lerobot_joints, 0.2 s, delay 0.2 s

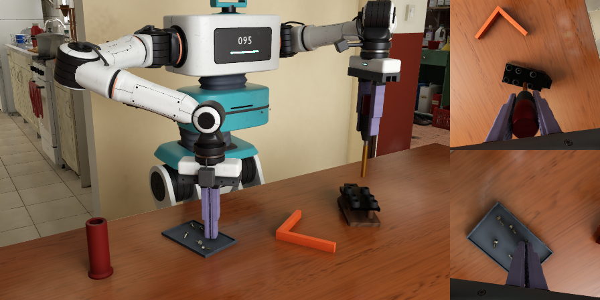R joints 86 60 -106 106 -98 72 -87, 430 -304 20, 0 1 -100, 71 70 1, 3. L joints 99 18 -89 74 -82 96 132, 527 80 220, 0 0 -100, -97 26 0, 32. Torso joints 330. Base. Camera 1189 -802 480, -78 55 -29, 58 82 0
{"right_j1.pos": 85.9, "right_j2.pos": 60.1, "right_j3.pos": -106.2, "right_j4.pos": 105.8, "right_j5.pos": -97.7, "right_j6.pos": 71.5, "right_j7.pos": -87.4, "right_grip.pos": 2, "left_j1.pos": 99.4, "left_j2.pos": 18.0, "left_j3.pos": -89.0, "left_j4.pos": 74.2, "left_j5.pos": -82.3, "left_j6.pos": 96.3, "left_j7.pos": 131.6, "left_grip.pos": 25, "t1.pos": 329.6, "forward.pos": 0.0, "left.pos": 0.0, "turn_left.pos": 0.0}

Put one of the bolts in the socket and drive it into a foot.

{"right_j1.pos": 87.2, "right_j2.pos": 56.3, "right_j3.pos": -100.7, "right_j4.pos": 100.2, "right_j5.pos": -84.5, "right_j6.pos": 75.8, "right_j7.pos": -80.9, "right_grip.pos": 0, "left_j1.pos": 99.5, "left_j2.pos": 18.0, "left_j3.pos": -89.0, "left_j4.pos": 74.1, "left_j5.pos": -82.2, "left_j6.pos": 96.4, "left_j7.pos": 131.5, "left_grip.pos": 17, "t1.pos": 329.8, "forward.pos": 0.0, "left.pos": 0.0, "turn_left.pos": 0.0}
